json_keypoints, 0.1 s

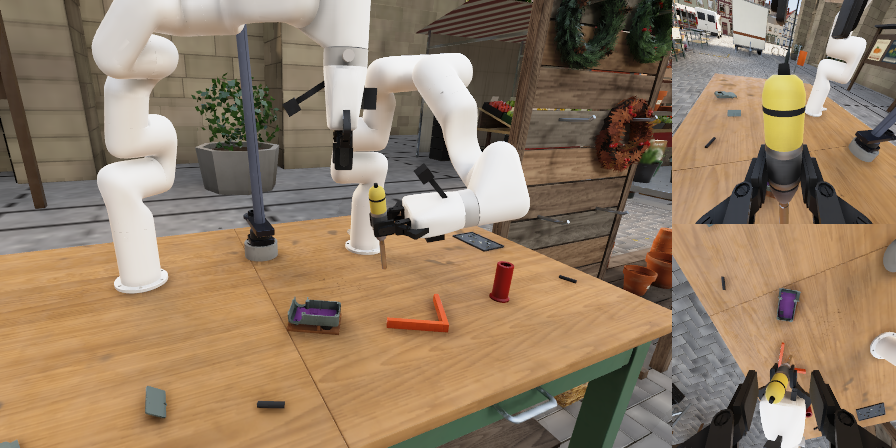R 429 64 373, 0 0 -100, -94 34 0, 54. L 461 146 240, -33 -92 -18, -93 30 20, 31. Camera 1054 -230 480, -86 39 -33, 41 91 3
{"right": {"points": [429.5, 64.2, 493.5, 464.3, 51.4, 373.5, 394.7, 76.6, 373.4]}, "left": {"points": [500.6, 257.2, 262.3, 436.7, 153.9, 245.3, 484.3, 138.7, 235.1]}}

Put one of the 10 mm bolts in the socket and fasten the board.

{"right": {"points": [429.6, 64.3, 493.6, 464.2, 51.4, 373.6, 394.7, 76.7, 373.6]}, "left": {"points": [485.8, 227.6, 242.3, 435.7, 118.2, 239.6, 454.5, 111.4, 239.1]}}
